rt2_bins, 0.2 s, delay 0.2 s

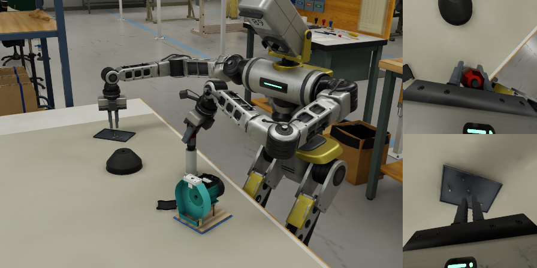R 371 -603 50, -1 0 -100, -86 51 0, 11. L 357 -149 134, 14 -46 -88, -96 -27 -1, 30. Base. Camera 1278 920 724, -62 -68 -38, -74 67 1

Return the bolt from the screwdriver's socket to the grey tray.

0 128 128 128 128 128 128 229 128 128 128 128 128 128 209 128 128 128
